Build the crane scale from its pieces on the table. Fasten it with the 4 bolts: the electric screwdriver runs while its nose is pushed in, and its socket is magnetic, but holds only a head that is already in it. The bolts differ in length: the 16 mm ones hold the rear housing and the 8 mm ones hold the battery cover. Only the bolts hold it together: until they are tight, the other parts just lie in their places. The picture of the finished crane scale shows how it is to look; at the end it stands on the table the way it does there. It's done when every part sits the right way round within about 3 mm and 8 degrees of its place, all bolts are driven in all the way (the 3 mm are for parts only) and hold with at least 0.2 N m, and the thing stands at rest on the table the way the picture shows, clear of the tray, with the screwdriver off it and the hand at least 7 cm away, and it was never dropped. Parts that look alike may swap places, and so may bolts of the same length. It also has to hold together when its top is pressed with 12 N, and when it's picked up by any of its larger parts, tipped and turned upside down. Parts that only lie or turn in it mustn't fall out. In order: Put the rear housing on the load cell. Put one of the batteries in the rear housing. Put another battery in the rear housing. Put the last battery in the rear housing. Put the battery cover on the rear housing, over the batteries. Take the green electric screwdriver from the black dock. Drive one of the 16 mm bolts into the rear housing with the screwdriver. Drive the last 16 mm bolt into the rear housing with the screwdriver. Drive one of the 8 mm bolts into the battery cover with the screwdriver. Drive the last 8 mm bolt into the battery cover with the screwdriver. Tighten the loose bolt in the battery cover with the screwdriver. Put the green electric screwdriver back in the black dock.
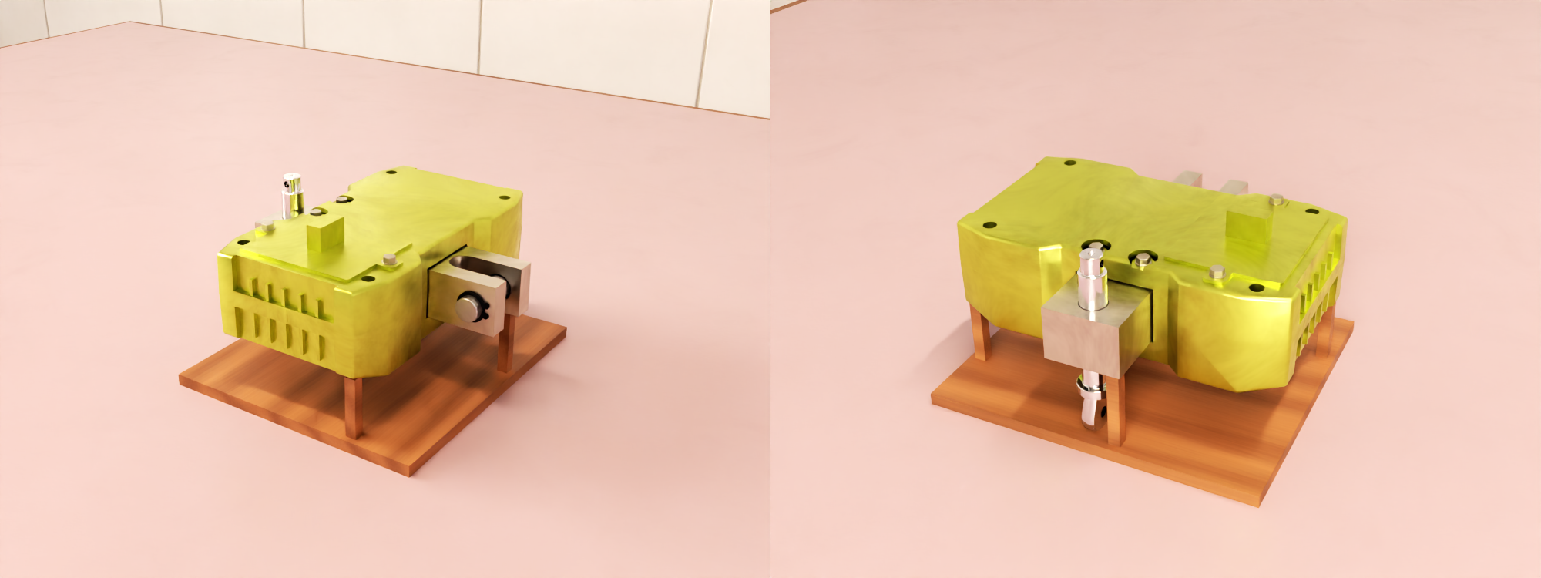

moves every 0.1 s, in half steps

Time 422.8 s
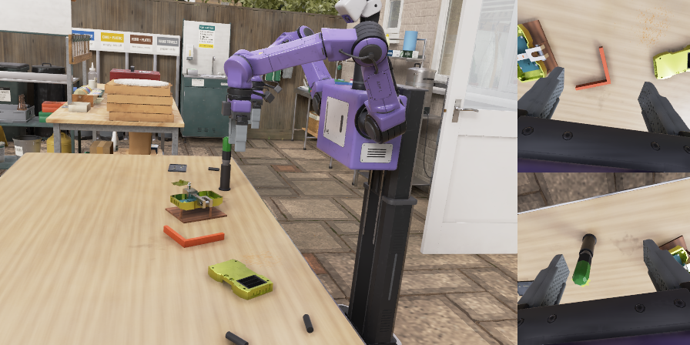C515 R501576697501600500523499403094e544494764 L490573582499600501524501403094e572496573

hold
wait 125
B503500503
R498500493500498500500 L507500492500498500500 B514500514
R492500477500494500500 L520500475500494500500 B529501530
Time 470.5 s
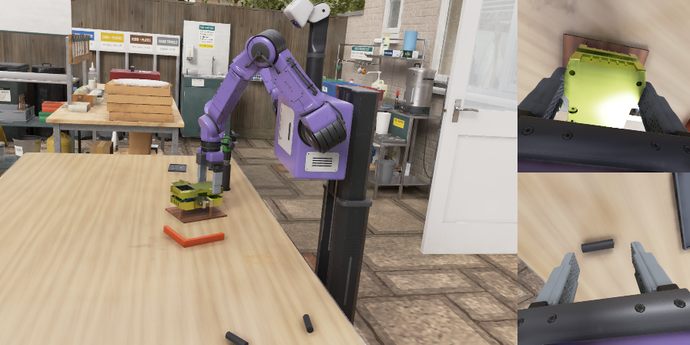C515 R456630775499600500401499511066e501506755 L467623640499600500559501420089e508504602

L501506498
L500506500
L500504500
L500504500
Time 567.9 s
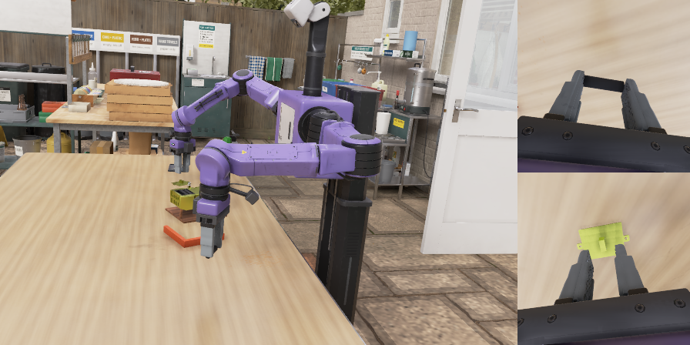C515 R432632719501600500565500576030e487542773 L481622516499600500471500404048e566560525

L460486622502576499500
L460486622502578499500
L460486622500578500500e447502497
L460486620500578500500
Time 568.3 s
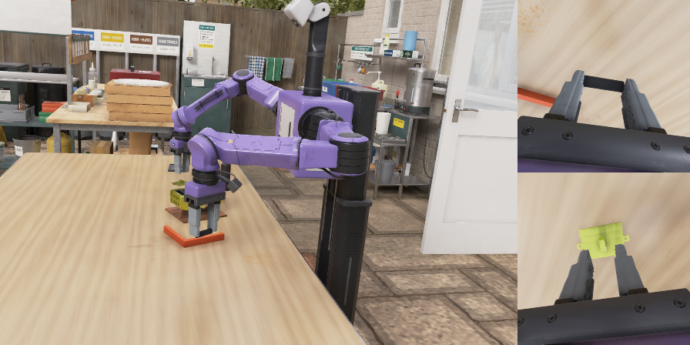C515 R432632719500600500565500576030e487542773 L474619539501600501429501429048e557560525

L462486620500578500500
L463484618502576501500e425500505
Re498496499 L463486618502576501500
L460486620502574501500e414506514
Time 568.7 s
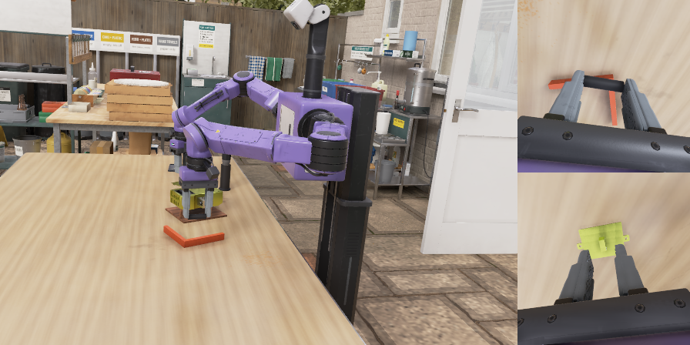C515 R432632719500600500565500576030e488543773 L467617560501600500404501470048e544559525

Re497492497 L460486620502574501500
L462488620500572500500e404510528
L462482620500570500500
L464486621502568501500
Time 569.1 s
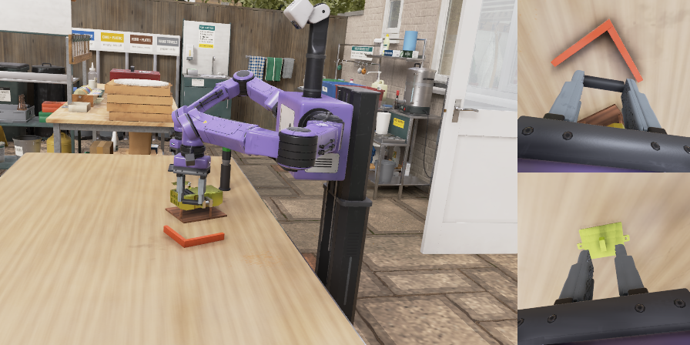C515 R432632719500600500565500576030e487543773 L460614582502600500401502516048e526559530

L462484620502566501500e404502551
L462484620502564501500
L462488620502560501500
L463494618501556502500e413508574
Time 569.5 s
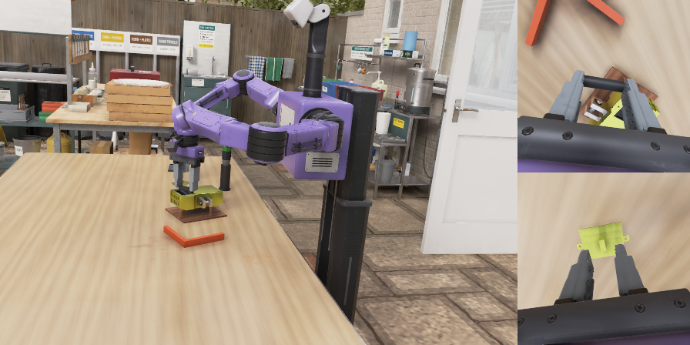C515 R432632719500600500565500576030e487542773 L454611604502600499416502554048e509559541

L464502613501550502500
L468514599501544502500
L473524576499534502500e453524559
L481534549500526500500
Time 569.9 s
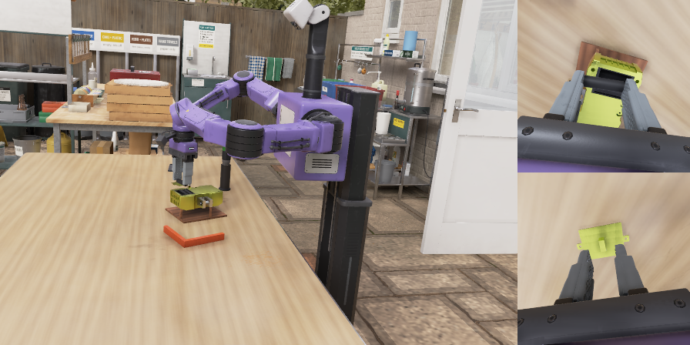C515 R432632719500600500565500576030e487543773 L448613623502600499435502576048e496562554

L491532524502516501500
L496522507
L498508499
hold
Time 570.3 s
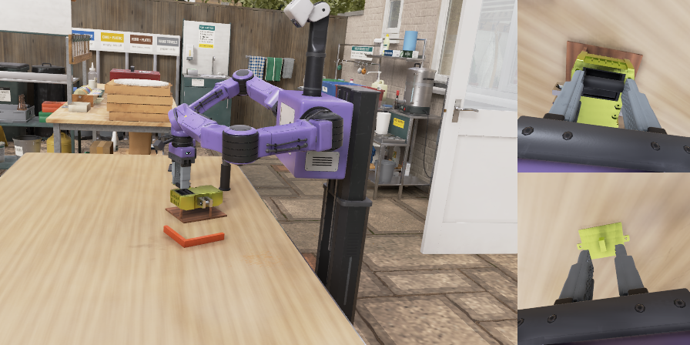C515 R432632719501600500565500576030e487542772 L447617626502600500441501581048e495565556

hold
hold
hold
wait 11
L500504500503500503500
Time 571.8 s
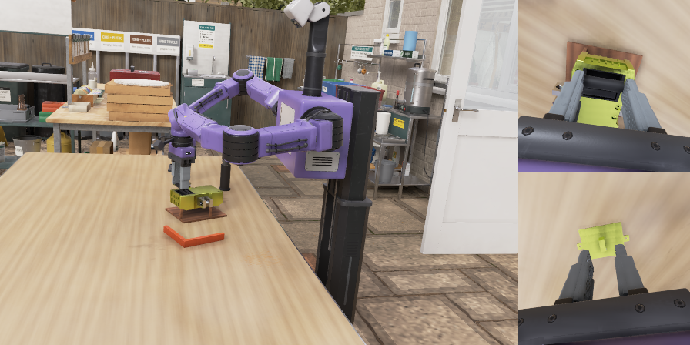C515 R432632719500600500565500576030e487542772 L447617626501600500441501581048e495565556

L500508500507500506500
L500512500510500509500
L500512500512500510500
L500510500
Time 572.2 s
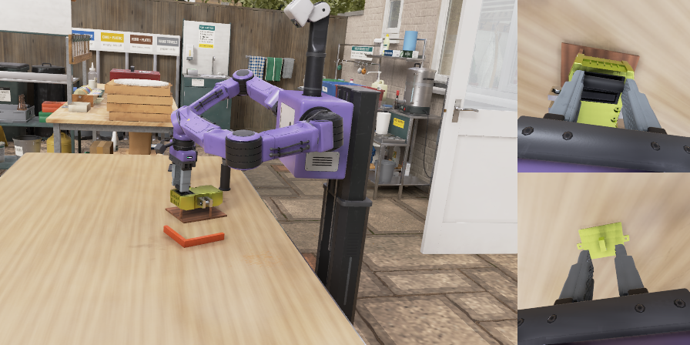C515 R432632719500600500565500576030e487542772 L447619626496600505441493580048e497568553

L501508502505500504500
L501508502
L500508500
L501504498499500498500
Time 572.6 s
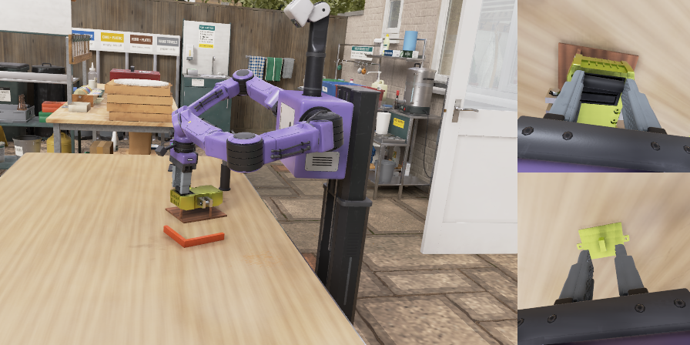C515 R432632719500600500565500576030e487542772 L447621626495600507441492580048e498569553

L503504497
L503502497495500496500
L501504496491500495500
L499504498490500493500
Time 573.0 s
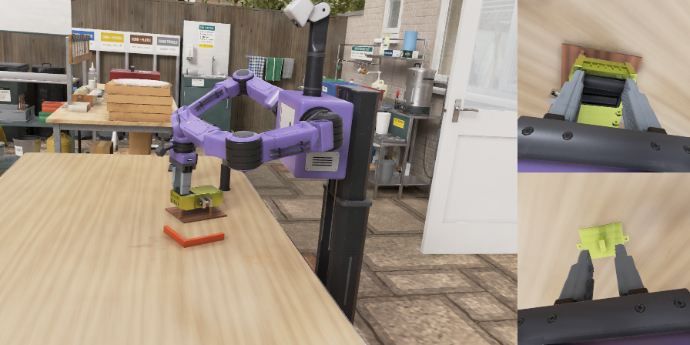C515 R432632719500600500565500576030e487542772 L447621625498600503441496580048e497568553

L500506500490500493500
L500506500
L500506500497500497500e495506509
hold
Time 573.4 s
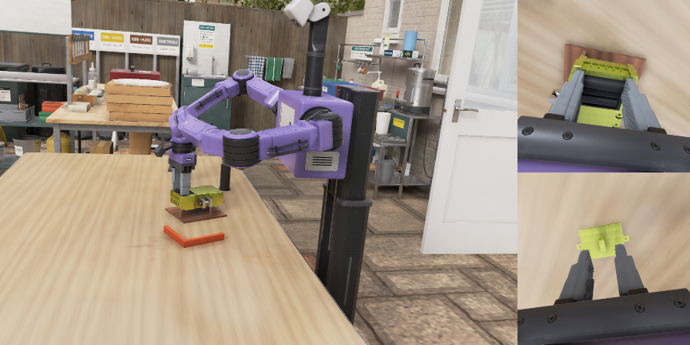C515 R432631719500600500565500576030e487541772 L447622625501600499441501580048e495568556

L500504500
L500504500
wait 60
L500500500
L499498502
L499498504
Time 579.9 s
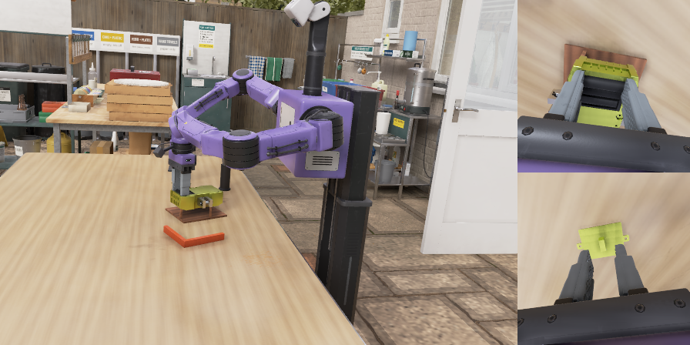C515 R432632719500600500565500576030e487541772 L447623626502600499441501580048e495568556

L498498506
hold
L499498502499500502514
L500500500500500500507
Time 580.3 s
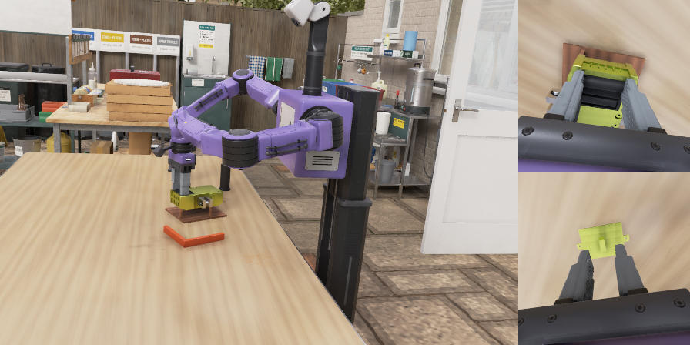C515 R432632719500600500565500576030e487541772 L447622626501600499441501580050e495568557

L500500500
hold
hold
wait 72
R500504500 L502492501500498500500
